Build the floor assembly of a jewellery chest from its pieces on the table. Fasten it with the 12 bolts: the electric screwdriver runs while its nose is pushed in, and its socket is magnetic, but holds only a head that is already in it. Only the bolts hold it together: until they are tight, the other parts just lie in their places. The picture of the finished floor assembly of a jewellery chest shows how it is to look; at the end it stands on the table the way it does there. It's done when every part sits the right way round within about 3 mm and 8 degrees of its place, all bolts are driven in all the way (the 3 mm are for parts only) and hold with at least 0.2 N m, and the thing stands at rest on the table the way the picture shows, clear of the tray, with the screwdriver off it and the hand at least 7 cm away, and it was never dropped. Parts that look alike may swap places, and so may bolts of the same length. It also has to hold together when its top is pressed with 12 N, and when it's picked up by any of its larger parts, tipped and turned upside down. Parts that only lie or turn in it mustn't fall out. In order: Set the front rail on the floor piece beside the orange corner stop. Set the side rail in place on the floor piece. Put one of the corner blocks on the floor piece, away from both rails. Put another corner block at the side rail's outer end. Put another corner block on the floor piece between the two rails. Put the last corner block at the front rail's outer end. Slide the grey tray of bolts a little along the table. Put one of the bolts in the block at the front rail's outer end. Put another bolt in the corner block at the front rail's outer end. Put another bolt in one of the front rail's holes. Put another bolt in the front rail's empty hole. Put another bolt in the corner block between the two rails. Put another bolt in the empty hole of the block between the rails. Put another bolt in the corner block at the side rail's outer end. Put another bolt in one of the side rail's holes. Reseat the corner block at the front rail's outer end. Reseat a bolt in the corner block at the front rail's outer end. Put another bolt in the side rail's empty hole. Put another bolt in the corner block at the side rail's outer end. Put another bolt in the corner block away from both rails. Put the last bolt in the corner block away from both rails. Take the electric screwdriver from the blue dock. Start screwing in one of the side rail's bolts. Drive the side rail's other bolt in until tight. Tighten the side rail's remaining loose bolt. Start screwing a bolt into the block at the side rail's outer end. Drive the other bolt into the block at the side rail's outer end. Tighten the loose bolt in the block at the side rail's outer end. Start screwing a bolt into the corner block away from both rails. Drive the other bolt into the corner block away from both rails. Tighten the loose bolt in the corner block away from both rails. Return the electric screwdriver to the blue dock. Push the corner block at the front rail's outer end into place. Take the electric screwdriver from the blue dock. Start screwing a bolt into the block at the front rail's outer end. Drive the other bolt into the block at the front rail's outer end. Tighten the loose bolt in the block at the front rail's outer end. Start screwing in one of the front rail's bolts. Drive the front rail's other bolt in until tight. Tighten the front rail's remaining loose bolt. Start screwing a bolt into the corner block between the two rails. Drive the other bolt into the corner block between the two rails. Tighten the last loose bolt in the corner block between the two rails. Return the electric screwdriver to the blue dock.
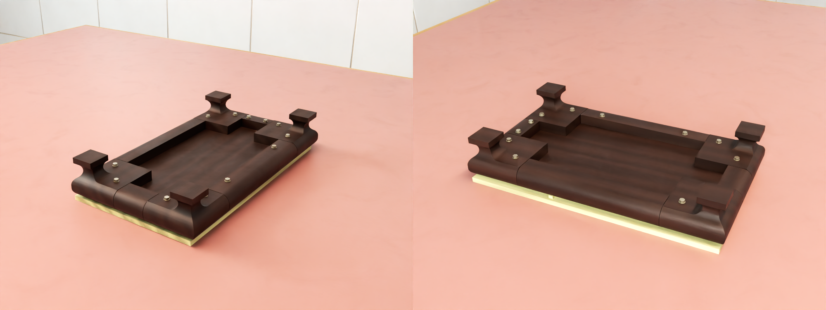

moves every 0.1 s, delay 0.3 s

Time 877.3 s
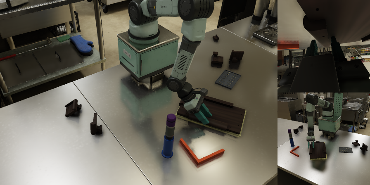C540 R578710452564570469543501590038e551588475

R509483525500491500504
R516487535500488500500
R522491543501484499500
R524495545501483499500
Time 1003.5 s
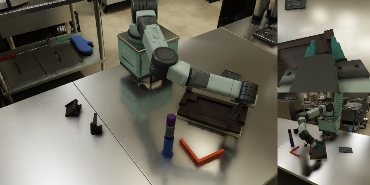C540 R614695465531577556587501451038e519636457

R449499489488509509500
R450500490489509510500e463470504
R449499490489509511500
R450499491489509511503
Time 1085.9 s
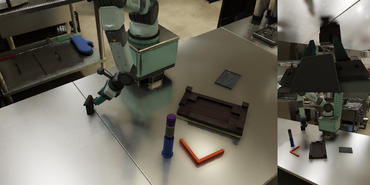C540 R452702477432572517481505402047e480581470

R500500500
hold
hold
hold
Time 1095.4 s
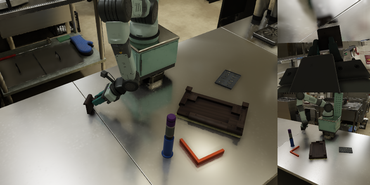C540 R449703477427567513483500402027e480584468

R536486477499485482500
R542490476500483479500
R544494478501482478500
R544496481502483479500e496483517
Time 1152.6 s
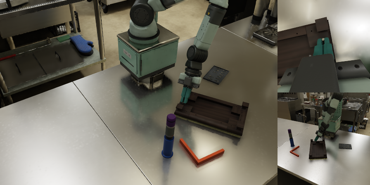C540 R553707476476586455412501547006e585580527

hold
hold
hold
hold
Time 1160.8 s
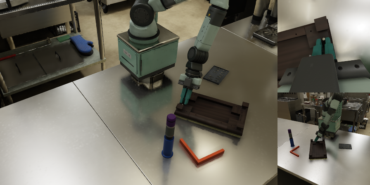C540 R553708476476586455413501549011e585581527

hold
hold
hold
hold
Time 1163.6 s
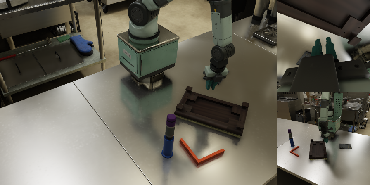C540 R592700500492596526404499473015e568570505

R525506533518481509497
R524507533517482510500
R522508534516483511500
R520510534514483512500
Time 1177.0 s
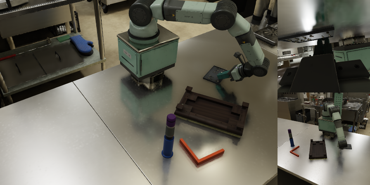C540 R608708530446568550432499427006e589606512

R480491457482519489500
R479494458481519490500
R478495461481519491500
R475495461480519492500
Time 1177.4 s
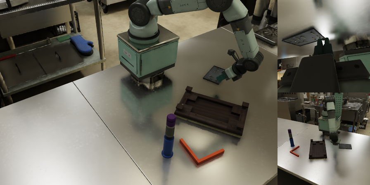C540 R601703512473586543415499448006e577583505

R474496463479519494500
R472497464479519496500
R471498468479519498500
R469499469479519499500
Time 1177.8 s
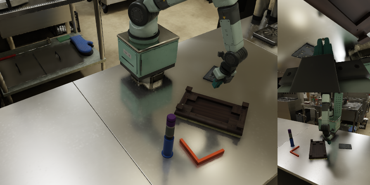C540 R592701497492597523404499472006e567569505

R467500470479519500500
R466500472478519502500
R467502475479519504500
R466505476479519505500
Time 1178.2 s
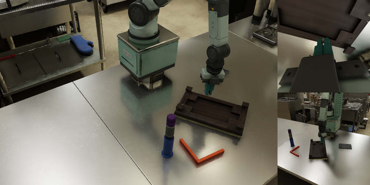C540 R579700482499600493400499502006e566565510

R469506480482516506500
R472507484485514506500
R481507489489510504500
R488506494493506503500
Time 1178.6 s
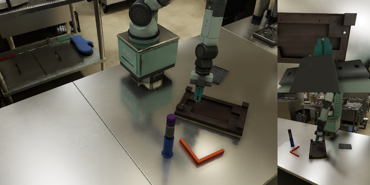C540 R564701471488593465405499530006e578572521

R495503497497503502500
R499501499
hold
hold
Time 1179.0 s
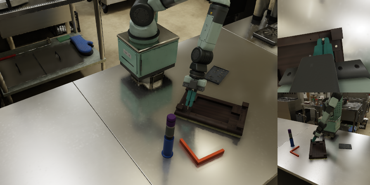C540 R557704467478586455410499543006e584580527

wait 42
R500501500
R500502500
R500503500
R500504499500501500500
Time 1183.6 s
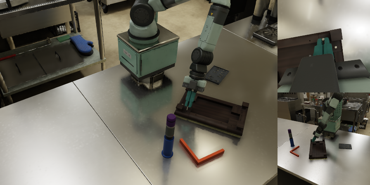C540 R557704467477586455410499543006e585580527

R500505499
R500504500500501500500
R500503500500502500500
R500502500500503500500
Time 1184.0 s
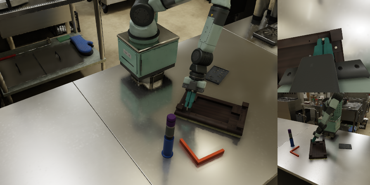C540 R557705466477586455410499544006e585582526

R500502501500503500500
R500501500500502500500
R500501500500502500500
R500501500
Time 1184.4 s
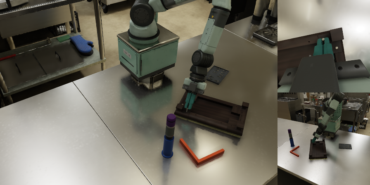C540 R557707466475586456412499547006e586584527

R500501500500501500500
hold
hold
hold
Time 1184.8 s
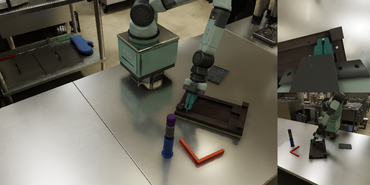C540 R557707466474586456413499549006e587585528

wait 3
R500501500
hold
R501502500
hold
R500501500
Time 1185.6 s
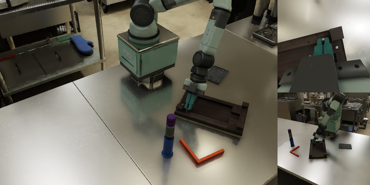C540 R557707466474586456413499549006e587585527

hold
R500500500500500500514
R500500500500500500505
hold
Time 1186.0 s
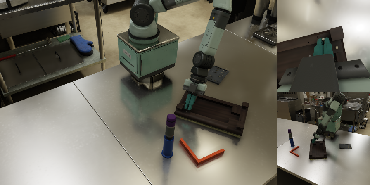C540 R557708466474586456413499549006e587585527

hold
hold
hold
hold
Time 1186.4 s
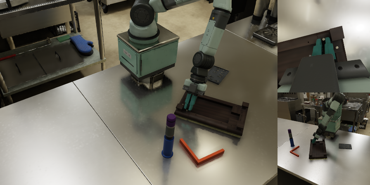C540 R557708466474586456413499549011e587585527

hold
hold
hold
hold
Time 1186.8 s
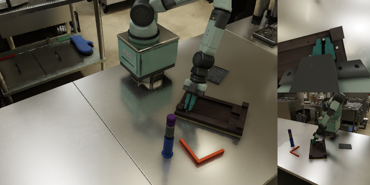C540 R557708466474586456413499549011e587585527

hold
hold
hold
hold
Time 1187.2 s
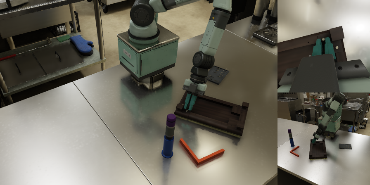C540 R557708466474586456413499549011e587585527

hold
hold
hold
hold
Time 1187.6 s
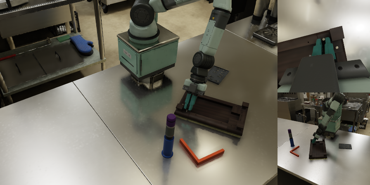C540 R557708466474586456413499549011e587585527

hold
hold
hold
hold
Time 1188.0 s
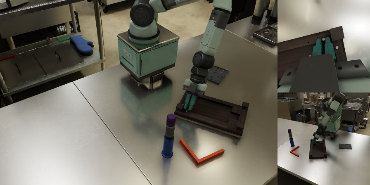C540 R557708466474586456413499549011e587585527

hold
hold
hold
hold
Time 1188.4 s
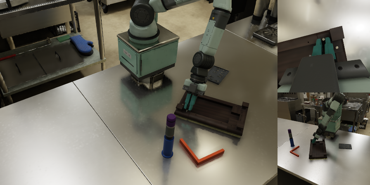C540 R557708466474586456413499549011e587585527

hold
hold
hold
hold
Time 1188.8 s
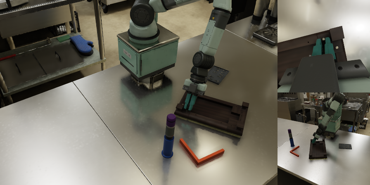C540 R557708466474586456413499549011e587585527

hold
hold
R500499500
R501496501
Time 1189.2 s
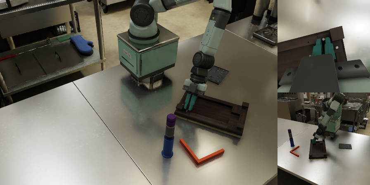C540 R557708466474586456413499549011e587585527

R504493502501499499500
R509489505504496498500
R516486509507492497500
R524487512511488495500
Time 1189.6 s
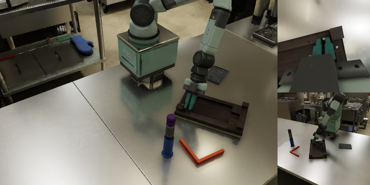C540 R558706467475587457413499549011e587583528

R531490516515485494504
R534493518517482494500
R535496520519481495500
R536497523520481496500
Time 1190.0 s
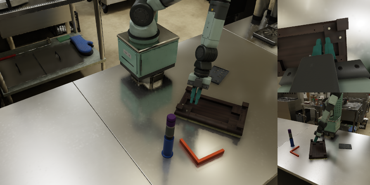C540 R567701472487594468406498533011e577571523

R536498525520481497500
R534499527520481498500
R533500528520481500500
R533501530520481502500
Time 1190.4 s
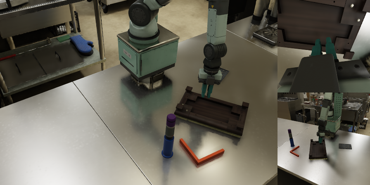C540 R584699484498600497400498501015e568565513

R531503532520481503500
R530504535520481504500
R528504536519481506504
R526505538519481507500
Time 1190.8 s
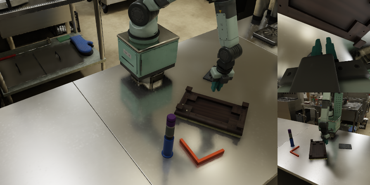C540 R597700496492597522403498475015e570571507

R524505539518481508500
R522506540517482510500
R521507541517482511497
R518510541516482512500
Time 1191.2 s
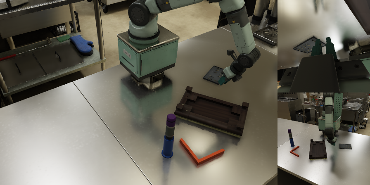C540 R608702512473586543415499448019e579586507

R515511539513483512500
R512512534510486510500
R509511525508490507500
R505509515505494505500
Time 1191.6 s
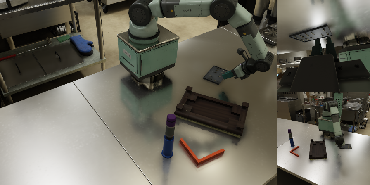C540 R616706532443566549434499425016e590609514

R502507508502497503500
hold
hold
hold
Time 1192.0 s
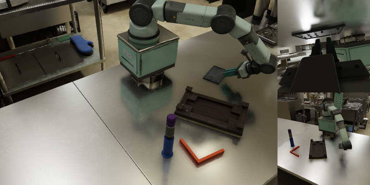C540 R618709538435559548441500419016e594623520

hold
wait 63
R500500500500500500503
R498502502
R496505503500499500493
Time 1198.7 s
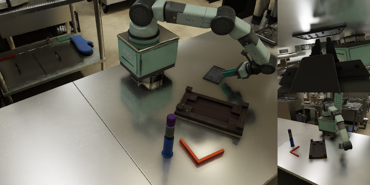C540 R618709538435559548441500420016e594623520

R494506504
R493507505500499500500
R493507505
R495506504
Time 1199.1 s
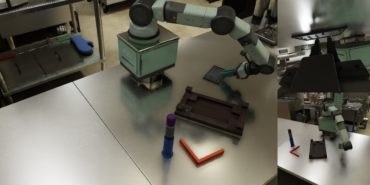C540 R616711539435559547441500419012e594623520

R496505503
R497505503
R498503502
R499502501
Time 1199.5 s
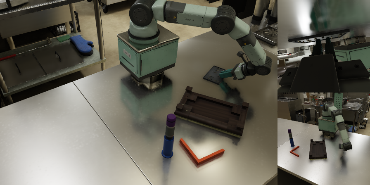C540 R614714541434559547442500419012e594623521

hold
R500500500500500500488
hold
hold
